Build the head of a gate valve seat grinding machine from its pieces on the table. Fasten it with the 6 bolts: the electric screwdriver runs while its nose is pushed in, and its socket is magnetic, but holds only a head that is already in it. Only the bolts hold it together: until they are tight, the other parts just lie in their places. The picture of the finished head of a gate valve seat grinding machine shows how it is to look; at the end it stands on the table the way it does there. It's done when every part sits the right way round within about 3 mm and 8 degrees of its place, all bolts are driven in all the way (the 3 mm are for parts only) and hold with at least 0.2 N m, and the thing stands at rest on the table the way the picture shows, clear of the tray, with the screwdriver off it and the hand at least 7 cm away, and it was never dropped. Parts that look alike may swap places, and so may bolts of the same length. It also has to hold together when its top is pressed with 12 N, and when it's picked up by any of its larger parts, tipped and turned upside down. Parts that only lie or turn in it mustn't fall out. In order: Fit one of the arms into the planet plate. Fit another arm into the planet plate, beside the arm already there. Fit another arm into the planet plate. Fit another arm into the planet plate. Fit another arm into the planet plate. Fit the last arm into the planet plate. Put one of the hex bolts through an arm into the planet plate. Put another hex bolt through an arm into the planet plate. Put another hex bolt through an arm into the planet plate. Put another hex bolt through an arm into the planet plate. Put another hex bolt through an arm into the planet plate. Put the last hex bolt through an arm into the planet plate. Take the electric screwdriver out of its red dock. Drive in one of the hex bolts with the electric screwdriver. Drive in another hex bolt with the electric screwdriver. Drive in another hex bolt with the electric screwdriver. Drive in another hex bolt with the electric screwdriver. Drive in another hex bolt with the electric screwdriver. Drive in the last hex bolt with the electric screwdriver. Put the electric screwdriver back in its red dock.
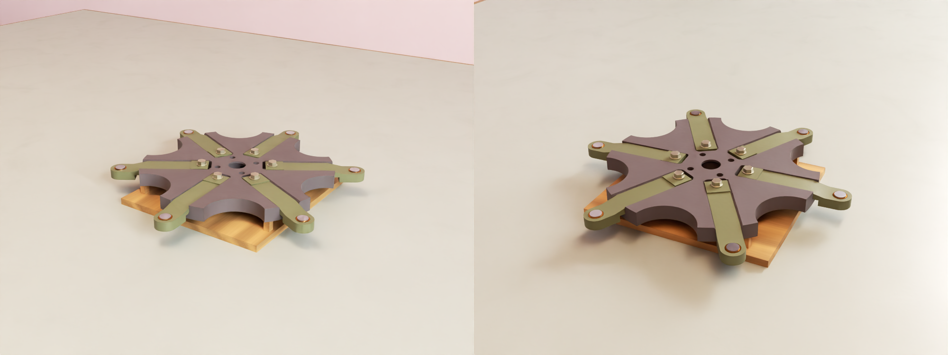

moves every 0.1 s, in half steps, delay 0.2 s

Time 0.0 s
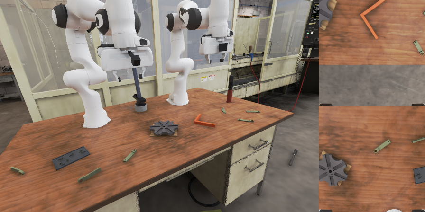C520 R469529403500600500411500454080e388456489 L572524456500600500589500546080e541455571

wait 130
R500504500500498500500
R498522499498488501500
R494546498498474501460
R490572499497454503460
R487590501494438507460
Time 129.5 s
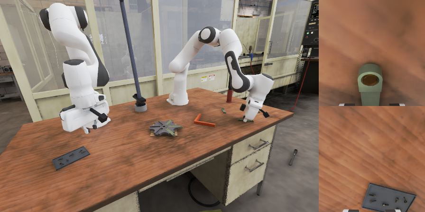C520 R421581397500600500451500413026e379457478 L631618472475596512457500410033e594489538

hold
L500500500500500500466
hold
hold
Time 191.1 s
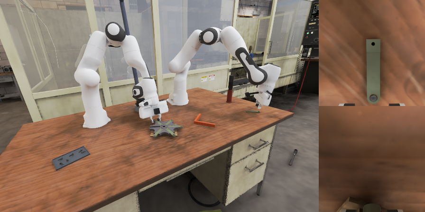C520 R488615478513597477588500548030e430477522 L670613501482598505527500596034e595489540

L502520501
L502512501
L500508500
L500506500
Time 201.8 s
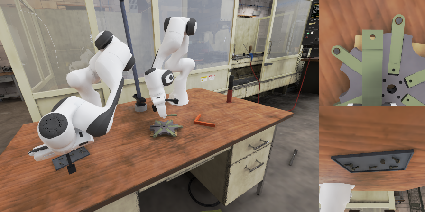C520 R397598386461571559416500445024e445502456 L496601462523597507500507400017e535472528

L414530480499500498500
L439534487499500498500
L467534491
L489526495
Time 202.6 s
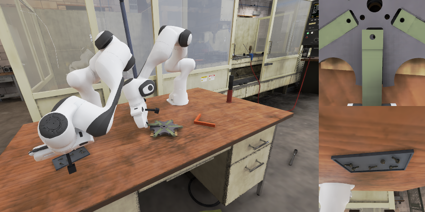C520 R397598386461571559416500445024e445502456 L474612458526596506497507400017e526485517

hold
L500500500
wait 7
L500502500
L500506500500498500500
L500510500
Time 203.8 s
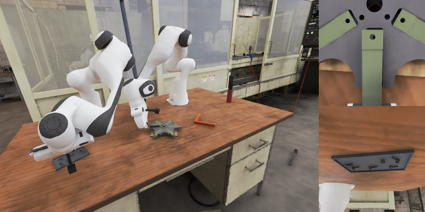C520 R397598386461571559416500445024e445502456 L474612457525597506498507400017e526485517

L500512500
L500510500
hold
L499502498
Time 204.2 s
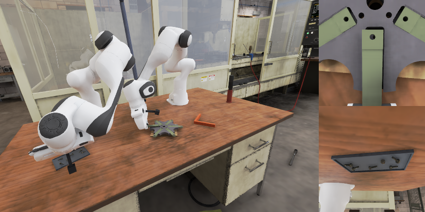C520 R397598386461571559416500445024e445502456 L474614458525597506498507400017e526486515

L499500496
L501500496
L501500496
L501502498498500501500
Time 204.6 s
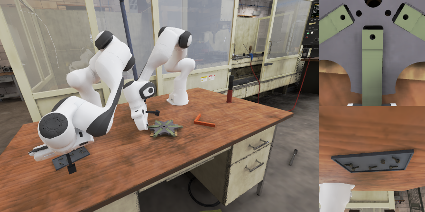C520 R397598386461571559416500445024e445502456 L474614457525597506498507400017e526486515

L501502498496500501500
L502504499494500500500
L502504501492500500500
L502504501492500500500
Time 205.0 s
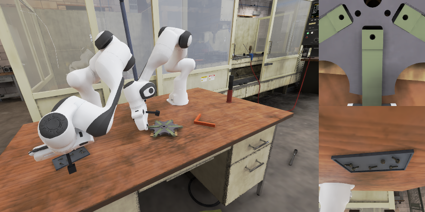C520 R397598386461571559416500445024e445502456 L474615457525597505499505400017e525486515

hold
L502502501
hold
hold
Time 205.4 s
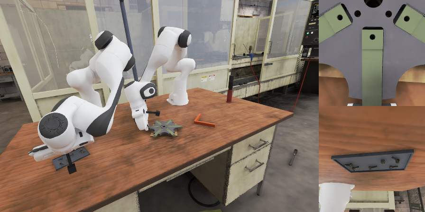C520 R397598386461571559416500445024e445502456 L475616457525597500499501400017e525486516

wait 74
R495506503502498501500 L500500500500500500515
R484518512509492505500 L500500500500500500513
R473534522509482505489
R463552527502472501500e521520522
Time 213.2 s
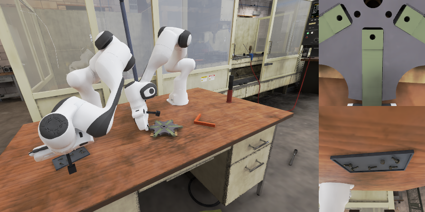C520 R395599387459569560418501443024e445504456 L475616457525597500499501400017e525486516

R461556527495470496500
R467546522493476496500
R477530514495484496500
R487518509496492499500
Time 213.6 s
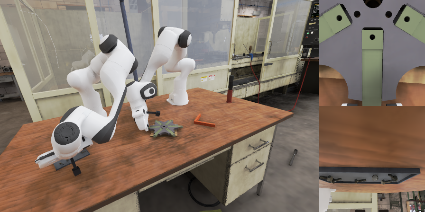C520 R388610393449570551430501428013e449507460 L475616457525597500499501400030e525486516

R493510504
R498504501498498499500
hold
hold
